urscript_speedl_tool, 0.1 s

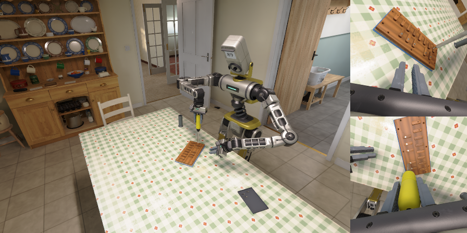R 133 669 1169, -1 100 -1, -90 0 45, 32. L 211 841 1046, -63 60 49, 27 -42 87, 15. Base. Camera 936, -2 47 88, 100 5 0

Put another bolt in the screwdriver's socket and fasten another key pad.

speedl(in_tool([-0.120, 0.164, 0.054, 0.00, 0.00, 0.00]), a=5) # right
rq_move(255) # right
speedl(in_tool([-0.025, -0.127, -0.108, 0.27, -0.12, -1.61]), a=5) # left
rq_move(221) # left
set_base([0.000, 0.000, 0.00])
